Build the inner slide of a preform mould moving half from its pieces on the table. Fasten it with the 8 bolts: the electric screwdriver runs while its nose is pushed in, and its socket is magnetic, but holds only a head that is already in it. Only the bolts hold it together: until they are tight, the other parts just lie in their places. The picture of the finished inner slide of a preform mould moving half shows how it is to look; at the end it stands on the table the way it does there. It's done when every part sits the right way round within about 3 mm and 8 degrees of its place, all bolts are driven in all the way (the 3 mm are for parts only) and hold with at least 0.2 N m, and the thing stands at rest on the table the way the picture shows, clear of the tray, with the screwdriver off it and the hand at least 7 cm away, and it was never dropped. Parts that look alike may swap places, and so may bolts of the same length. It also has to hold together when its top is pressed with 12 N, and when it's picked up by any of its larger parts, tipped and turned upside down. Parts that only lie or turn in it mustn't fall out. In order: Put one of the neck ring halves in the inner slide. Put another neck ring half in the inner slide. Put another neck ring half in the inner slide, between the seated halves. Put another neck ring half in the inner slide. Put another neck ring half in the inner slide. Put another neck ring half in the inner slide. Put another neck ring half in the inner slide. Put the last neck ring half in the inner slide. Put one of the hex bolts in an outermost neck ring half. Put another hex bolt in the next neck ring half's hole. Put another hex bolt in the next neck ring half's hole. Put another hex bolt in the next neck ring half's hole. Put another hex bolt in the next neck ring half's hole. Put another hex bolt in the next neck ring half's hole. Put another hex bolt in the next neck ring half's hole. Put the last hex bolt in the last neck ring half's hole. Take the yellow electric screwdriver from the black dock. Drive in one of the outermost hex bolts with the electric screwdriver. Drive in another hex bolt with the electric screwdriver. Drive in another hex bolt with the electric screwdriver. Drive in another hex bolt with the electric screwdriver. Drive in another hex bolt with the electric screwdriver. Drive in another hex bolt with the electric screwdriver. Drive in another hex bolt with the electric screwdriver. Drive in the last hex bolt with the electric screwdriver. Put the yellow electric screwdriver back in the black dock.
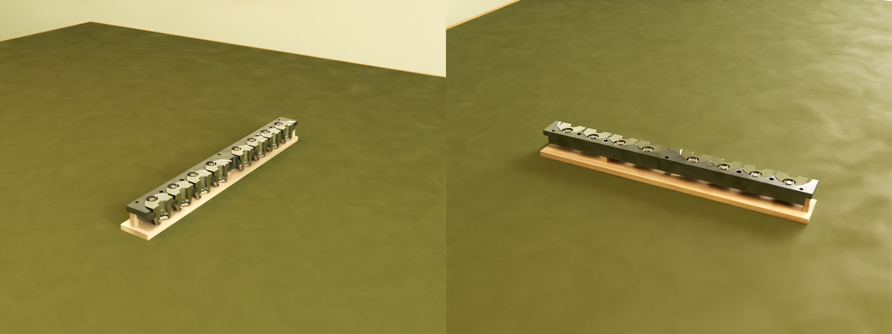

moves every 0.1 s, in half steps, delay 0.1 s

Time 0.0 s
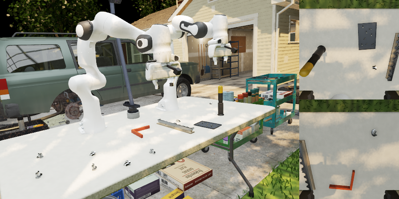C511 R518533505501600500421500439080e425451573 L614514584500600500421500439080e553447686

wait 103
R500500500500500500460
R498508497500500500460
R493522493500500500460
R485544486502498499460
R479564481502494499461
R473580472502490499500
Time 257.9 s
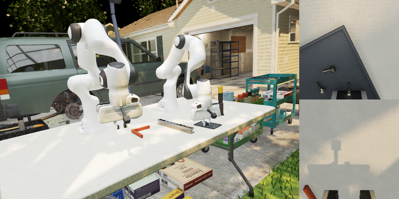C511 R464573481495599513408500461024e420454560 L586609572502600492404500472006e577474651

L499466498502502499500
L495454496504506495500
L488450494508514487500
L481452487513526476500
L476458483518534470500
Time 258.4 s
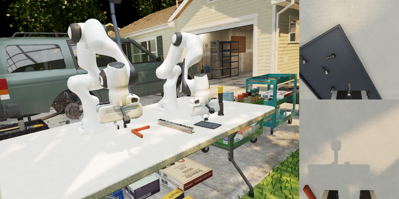C511 R464573481495599513408500461024e420454560 L584599571508600495402507480006e574468654

L469466480523540467500
L465470478527540466500
L460472474530540467500
L459474473533540467500
L455478471534538469500
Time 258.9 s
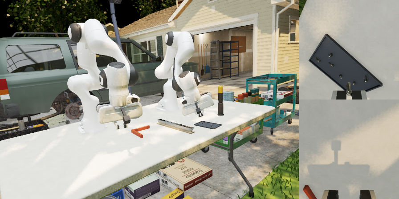C511 R464573481495599513408500461024e420454560 L576591566537592509408535519006e561466651

L454480469537536469500
L454484469541534471500
L452488470544532472500
L450492471545530473500
L452494470546530475500
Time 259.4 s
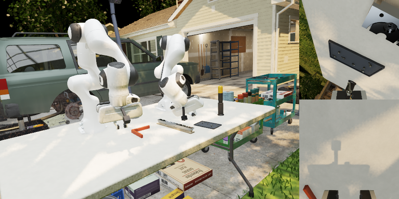C511 R464573481495599512408500461024e420454560 L564586558563574523431541560006e551473641

L457500474549528476500
L459504477550524474500
L462508478552522476500
L466512480550518477500
L473520482545514481500
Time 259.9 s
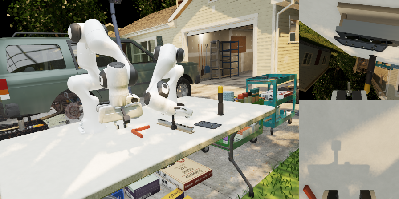C511 R464573481495599512408500461024e420454560 L553586551582547533454518587006e538491629

L475528486537510484500
L486534490525506487500
L489538495516504491500
L496534498
L497526500
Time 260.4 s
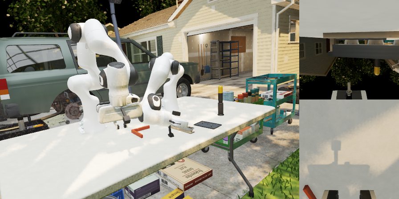C511 R464573481495599512408500461024e420454560 L549593549588530538461499592006e528512624

hold
hold
L500500500
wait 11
L501500502
L507502503
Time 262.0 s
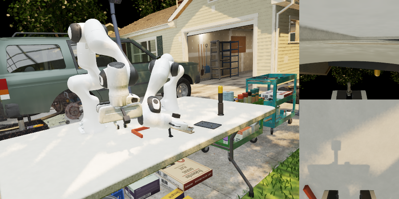C511 R464573481495599513408500461024e420454560 L549596549588529537461500592006e528515623

L513502505
L524500510
L530500511e524478500
L529506509
L519514509
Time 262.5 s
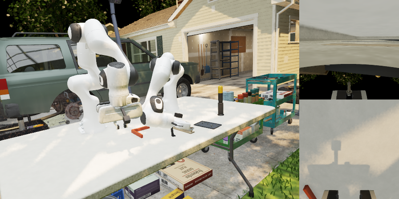C511 R464573481495599513408500461024e420454560 L553596550588529537461500592006e531511623

L508514504
L503510500
hold
hold
hold
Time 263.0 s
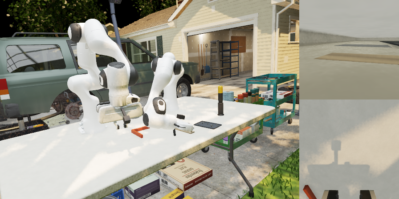C511 R464573481495599513408500461024e420454560 L556599551588529537461500592006e532512623

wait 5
L500502500
L500504500
hold
L498504501
L498504501
L500506500
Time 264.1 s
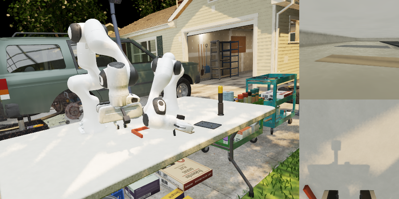C511 R464573481495599513408500461024e420454560 L555600551588529537461500592006e532512623

hold
L500502500
hold
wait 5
L500500500500500500505
hold
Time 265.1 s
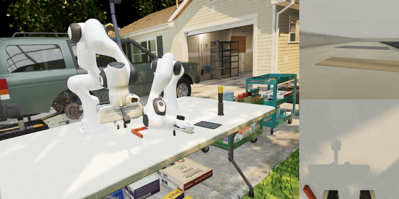C511 R464573481495599513408500461024e420454560 L556600551588529537461500592006e532513623

hold
hold
hold
hold
hold
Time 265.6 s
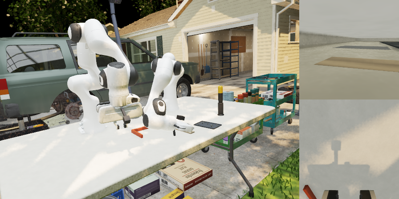C511 R464573481495599513408500461024e420454560 L556600551588529537461500592011e532513623

hold
hold
hold
hold
hold
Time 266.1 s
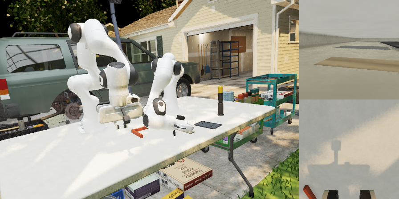C511 R464573481495599513408500461024e420454560 L556600551588529537461500592011e532513623

hold
hold
hold
hold
hold
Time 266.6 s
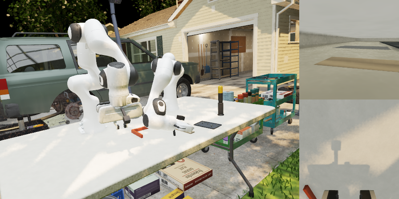C511 R464573481495599513408500461024e420454560 L556600551588529537461500592011e532513623

hold
hold
hold
hold
hold
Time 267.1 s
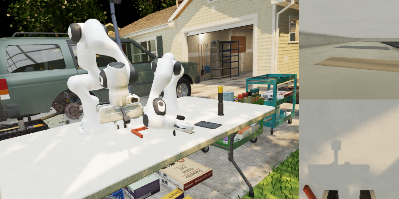C511 R464573481495599513408500461024e420454560 L556600551588529537461500592011e532513623

hold
hold
hold
hold
hold
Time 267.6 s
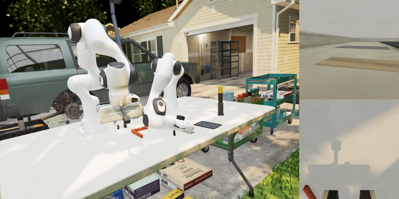C511 R464573481495599513408500461024e420454560 L556600551588529537461500592011e532513623

hold
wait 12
L500490500
L500478500
L503466500494498502500
L507464503487492502500
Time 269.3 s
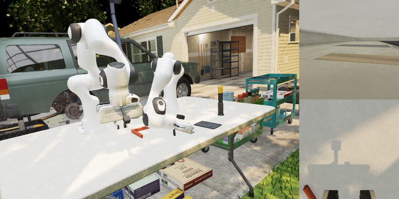C511 R464573481495599513408500461024e420454560 L555598551588529537461500592011e532511623

L515466504475482503500
L519476509465474505500
L523480508457468505500
L521486509456466504500
L521490509458462503500
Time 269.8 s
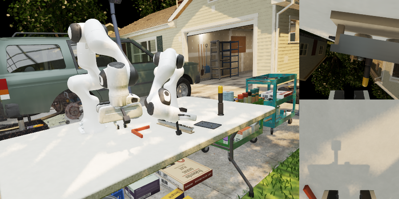C511 R464573481495599513408500461024e420454560 L559591553580542543446521582011e538501625

L522492511460460502500
L526492509460458502500
L526496509461458500500
L526498509463456499500
L525498512464456498500
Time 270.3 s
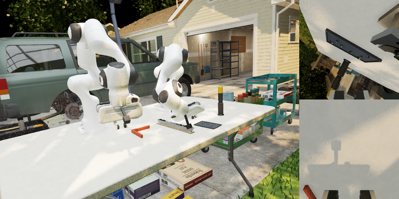C511 R464573481495599513408500461024e420454560 L565589555563559550423546544011e546492628

L525498512465456495500
L524500510466454497500
L526502509468454496500
L529500509468454496500
L522502511469452495500e529476521
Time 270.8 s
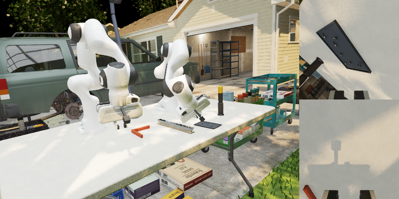C511 R464573481495599513408500461024e420454560 L572588558545573551417556493011e553486633

L523500508469452495500
L523504508471452493500
L525504507471452493500
L523506508474450494500
L521504505474450494500
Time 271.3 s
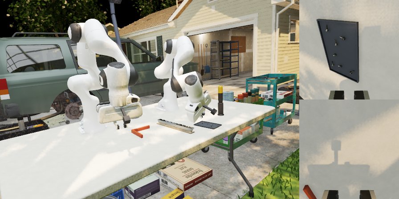C511 R464573481495599513408500461024e420454560 L578589561529585545435552444011e558480638

L519506506474450494500
L520506508474450494500
L517506507477450494500
L519506506477450494500
L518508505477450494500
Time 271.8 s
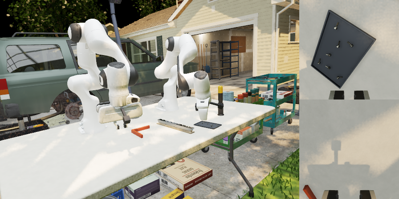C511 R464573481495599513408500461024e420454560 L583591562515593534473537411011e561475642

L515510504477450494500
L515512504478448493500
L515510504478448493500
L512512504479450495500
L512514504479450495500
